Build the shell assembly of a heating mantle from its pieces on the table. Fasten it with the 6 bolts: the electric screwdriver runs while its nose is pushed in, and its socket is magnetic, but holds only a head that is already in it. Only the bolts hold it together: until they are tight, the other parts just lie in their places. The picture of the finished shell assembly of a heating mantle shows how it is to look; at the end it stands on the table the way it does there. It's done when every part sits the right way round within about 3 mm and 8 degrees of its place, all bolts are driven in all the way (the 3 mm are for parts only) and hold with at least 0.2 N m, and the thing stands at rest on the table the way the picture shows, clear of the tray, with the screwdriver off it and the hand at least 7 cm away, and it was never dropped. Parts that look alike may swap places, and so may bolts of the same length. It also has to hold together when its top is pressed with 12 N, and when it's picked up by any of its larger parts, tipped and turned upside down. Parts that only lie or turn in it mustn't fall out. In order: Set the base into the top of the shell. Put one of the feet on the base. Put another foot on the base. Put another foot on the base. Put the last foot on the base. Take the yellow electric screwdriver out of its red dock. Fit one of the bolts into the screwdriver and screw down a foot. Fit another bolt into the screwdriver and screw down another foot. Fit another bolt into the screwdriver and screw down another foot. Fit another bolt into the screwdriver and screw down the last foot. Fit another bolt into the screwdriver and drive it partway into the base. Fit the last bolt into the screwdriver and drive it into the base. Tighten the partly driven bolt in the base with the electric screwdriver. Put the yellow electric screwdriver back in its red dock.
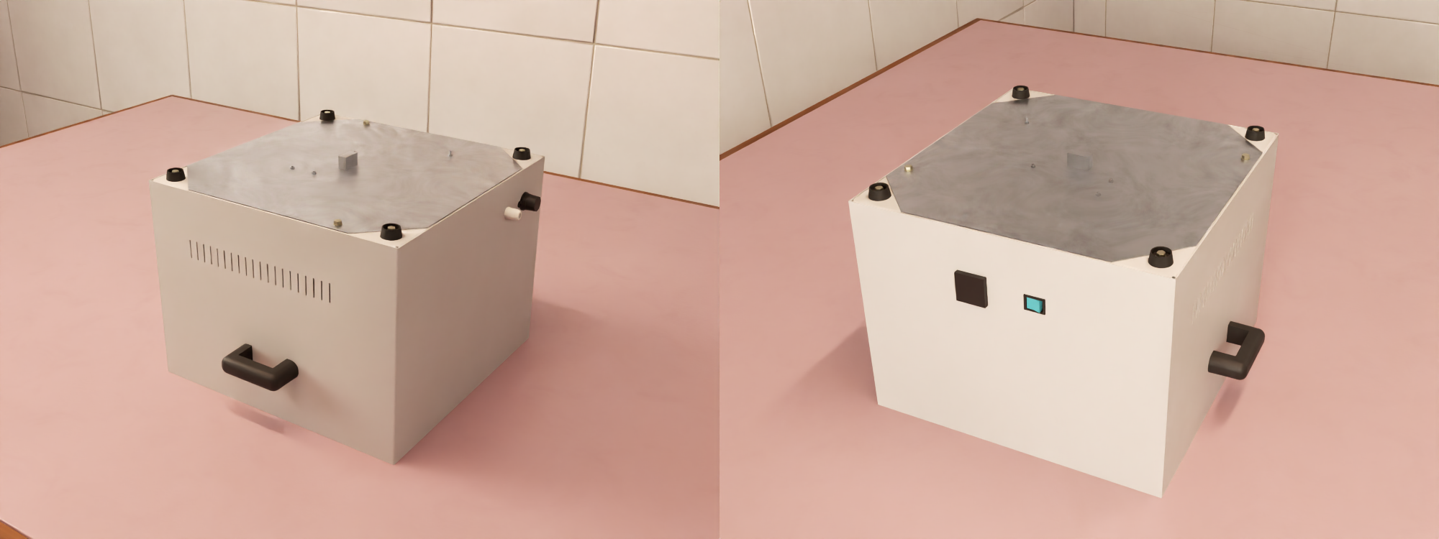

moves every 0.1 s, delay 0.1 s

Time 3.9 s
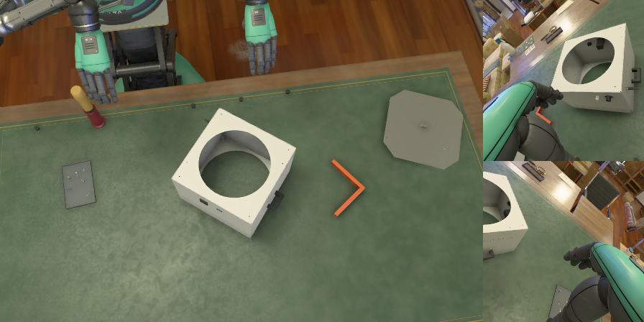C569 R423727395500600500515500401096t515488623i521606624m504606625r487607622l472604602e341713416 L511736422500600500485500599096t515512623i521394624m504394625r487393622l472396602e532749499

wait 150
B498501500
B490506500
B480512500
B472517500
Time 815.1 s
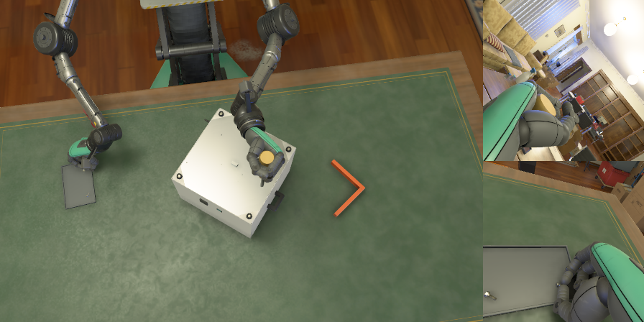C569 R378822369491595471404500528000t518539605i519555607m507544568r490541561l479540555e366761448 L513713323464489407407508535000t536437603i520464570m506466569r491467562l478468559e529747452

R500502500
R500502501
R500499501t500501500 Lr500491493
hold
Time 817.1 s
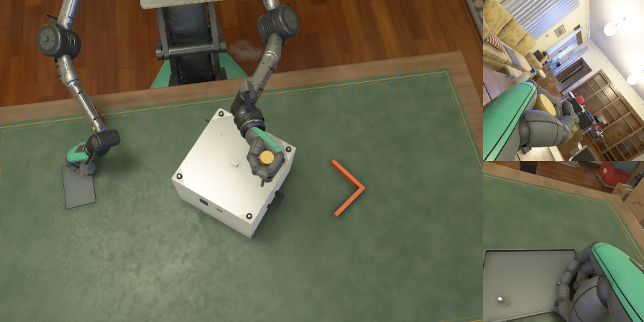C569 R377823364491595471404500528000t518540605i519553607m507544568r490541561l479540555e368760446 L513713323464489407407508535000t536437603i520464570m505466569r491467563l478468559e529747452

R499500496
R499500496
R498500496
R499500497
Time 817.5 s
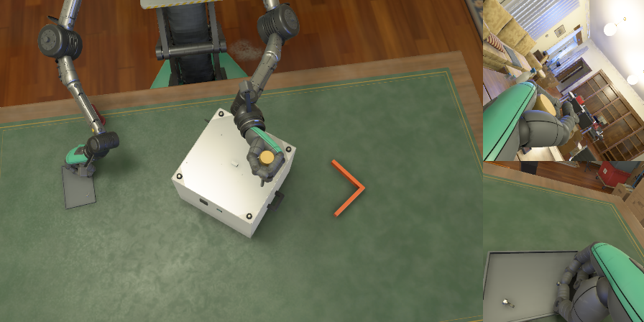C569 R376823363491595471404500528000t518540606i519553607m507544568r490541561l479540555e370760445 L513713323464489407407508535000t536437603i520464570m505466569r491467563l478468559e529747452

hold
Lr499491492
hold
hold
Li501492487
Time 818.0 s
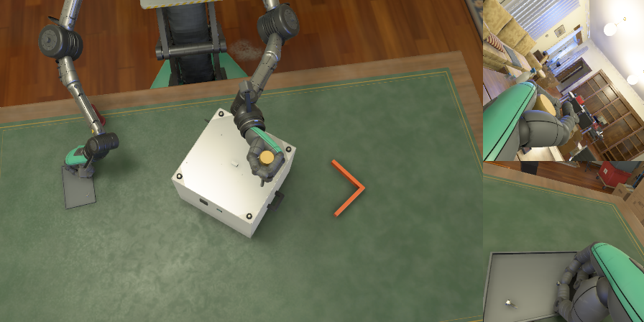C569 R376823362491595471404500528000t518540606i519553607m507544568r490541561l479540555e370760445 L513713323464489407407508535000t536437603i520464570m505466569r490467562l478468559e529747452

Re517529513
hold
Rt500498500i500502500m500500502r500500501l500500501
R499499500499500501500t499495501i499505501m500499504r500500502l501499503 Lm501490491
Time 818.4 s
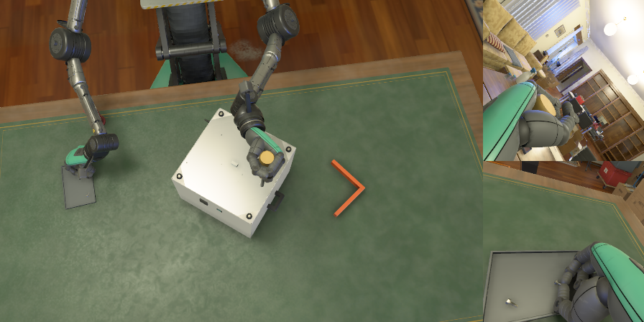C569 R376823362491595471404500528000t518540606i519553607m507544568r490541561l479540555e374767448 L513713323464489407407508535000t536437603i520464570m505466569r490467562l478468559e530747452

Rt499494501i499506501m500498504r500501503l500499504 Lr500491493
R500500501m500499503r500500502
Rt500498500m500500502r500500502
R500499500
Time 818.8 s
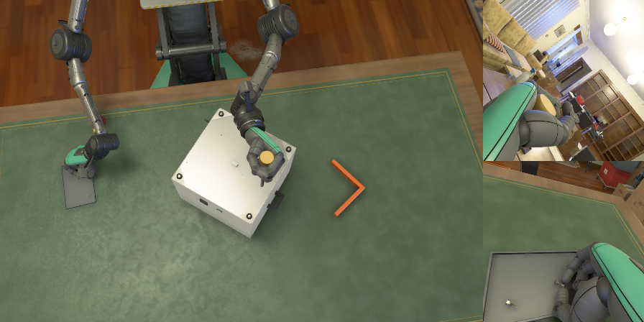C569 R376823362491595471404499528001t517535606i518559608m507542573r490541564l478539559e374767448 L513713323464489407407508535000t536437603i520464570m506466569r491467563l478468559e530747452

R500498500m500501501r500499501 Lm500490491
R500495500r500499501
R499491501
R500490500r500500501
R500494500 Lm499490491
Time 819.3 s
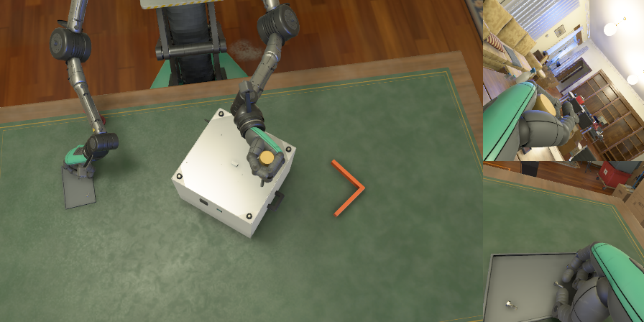C569 R376821362491595471404499528002t517534606i518560608m507543574r490540566l478539559e374767448 L513713323464489407407508535000t536437603i520464570m506466569r491467563l478468559e530747452

hold
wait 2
R500499501
hold
R501498503
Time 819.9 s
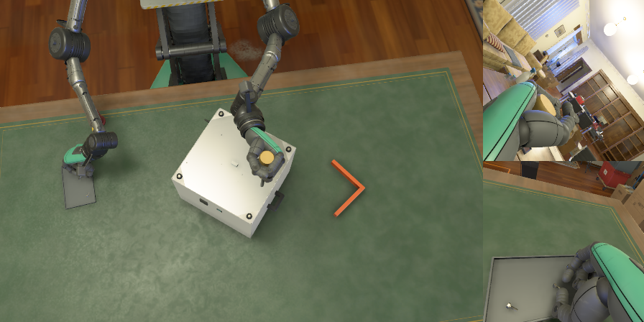C569 R376820362491595471404499528002t517534606i518560608m507543574r490540566l478539559e373767448 L513713323464489407407508535000t536437603i520464570m505466569r491467563l478468559e530747452

R503496508
R504493512
R504492513
R504494511
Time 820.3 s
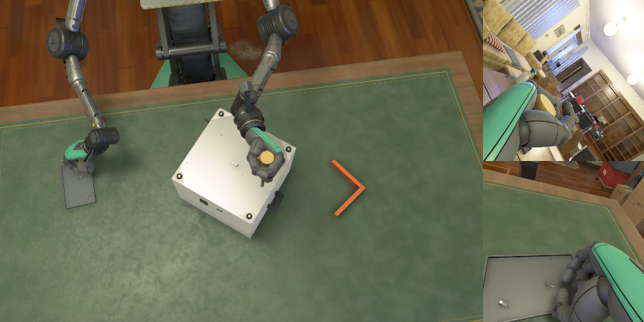C569 R377817366491595470404499528002t517534606i518560608m507543574r490540566l478539559e371768450 L513713323464489407407508536000t536437603i520464570m505466569r491467563l478468559e530747452

R503497506
hold
hold
Lm500489491
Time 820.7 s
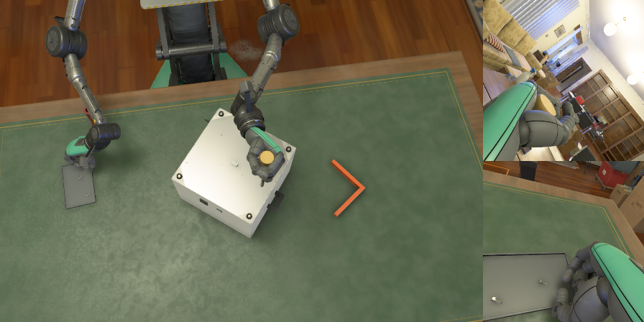C569 R378817367491595471404499528002t517534606i518560608m507543574r490540566l478539559e370768451 L513713323464489407407508535000t536437603i520464570m505466569r491467563l478468559e530747452

hold
hold
R500499501
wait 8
Lm501490491
Lr499492492
hold
hold
hold
Lm500490491
hold
Lr500491493
hold
hold
Lm499490491
hold
hold
hold
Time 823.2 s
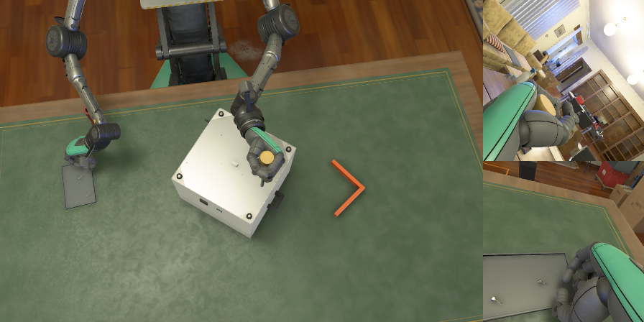C569 R378817368491595471404499528002t517534606i518560608m507543574r490540566l478539559e370768451 L513713323464489407407508535000t536437603i520464570m506466569r491467563l478468559e530747452

hold
hold
hold
Li501492486
hold
Ll501492489
hold
hold
Lm500489491
hold
Ll500492490
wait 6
Ll501492490
hold
hold
hold
hold
Lm501489491
hold
Ll500492491
R499500500
R498501498500499499500
R497503494500498499500 Lm500489491
R494505488500496500500
R493508485499494500500
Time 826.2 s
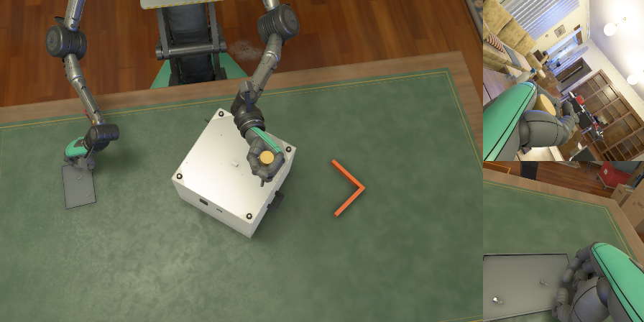C569 R377818366492595471404500526002t517534606i518560608m507543574r490540566l478539559e371768450 L513713323464489407407508535000t536437603i520464570m506466569r491467563l478468559e530747452

R494509487499495500500
R497508491500496500500 Lm499490491
R499506496500498500500
R500505499
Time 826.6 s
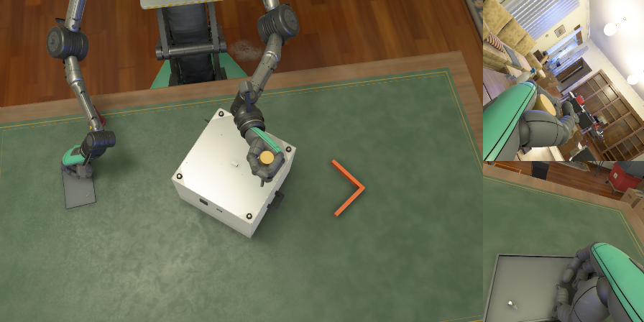C569 R375822360494595470402500520002t517534606i518560608m507543574r490540566l478539559e372767449 L513713323464489407407508535000t536437603i520464570m505466569r491467563l478468559e530747452

hold
R500500501
hold
hold
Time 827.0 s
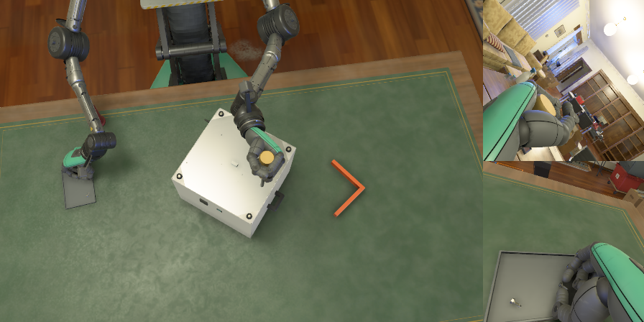C569 R375823360494595470402500520002t517534606i518560608m507543574r490540566l478539559e372767449 L513713323464489407407508535000t536437603i520464570m505466569r491467563l478468559e530747452

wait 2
R500501500
R500502500
R500503500
hold
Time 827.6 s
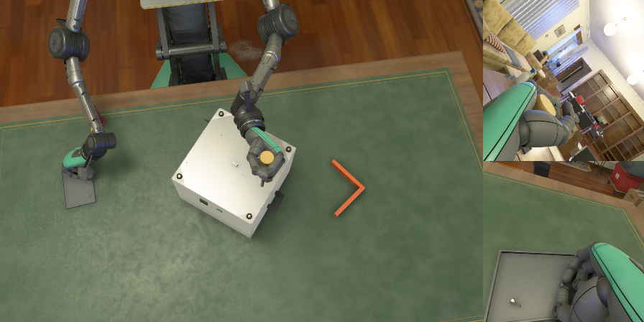C569 R375823360494595470402500520002t517535606i518560608m507543574r490540566l478539559e373767449 L513713323464489407407508535000t536437603i520464570m505466569r491467563l478468559e530747452

R500499501
hold
Li501492487m500489491
Ll500492490
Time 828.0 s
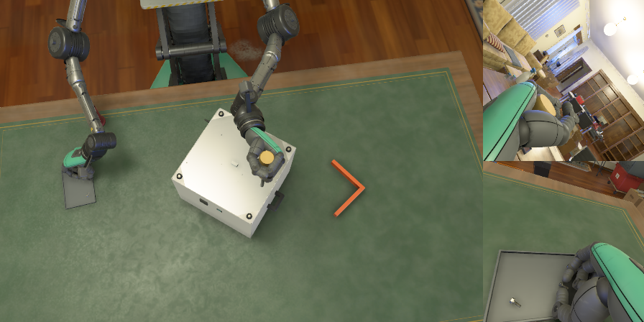C569 R375823360494595470402500520001t517535606i518559608m507543574r490540566l478539559e372768449 L513713323464489407407508535000t536437603i520464570m505466570r491467563l478468559e530747452

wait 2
Rt500501500i500498500
R500500500i500498499
Rt501503499i501497499m500500498r500500498l501500498 Lr500491492
R501500501t501503498i501496498m500500497r500500497
Rm500500497l501500497 Ll501492490
Rt500502499m500500497r500500497l501500497
Rm500500497r500500497
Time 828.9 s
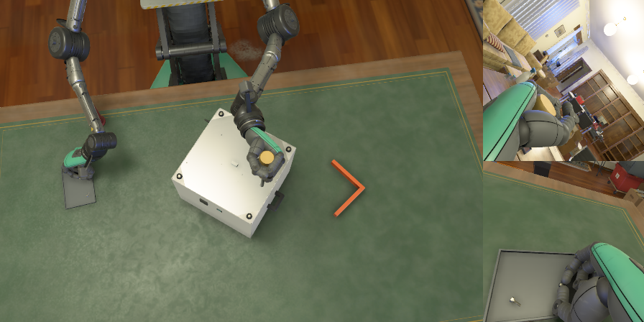C569 R376823361494595470402500520000t518538604i519555606m507543571r490540563l479539557e373768449 L513713323464489407407508535000t536437603i520464570m505466570r491467562l478468559e530747452

Rt500502500i500499500m500500497r500500497l500500498 Lm501490491
Ri500499500m500500497r500500497l500500498
Ri500499500m500500497l500501498
Rt500502500i500498500m500501498r500501498 Lr500491493
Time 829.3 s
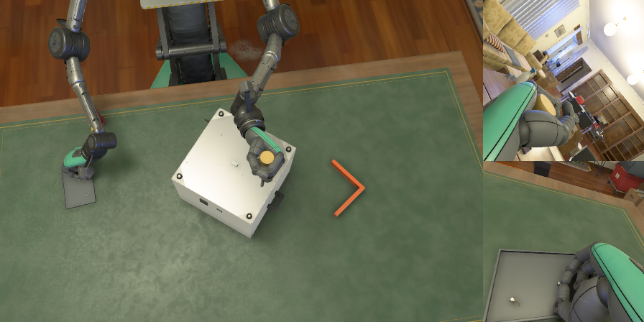C569 R376823361494595470402500520000t518539605i519554606m507543567r490540560l479539554e373768449 L513713323464489407407508535000t536437603i520464570m506466569r491467562l478468559e530747452

Rt500501500i500499500
R500500500m500500501r500500501 Lm500490491
R500501500t500499501i500501501m499500509r500499507l500499506
Rt500501500i500499500m499500507r500500506l500499505 Ll500492490
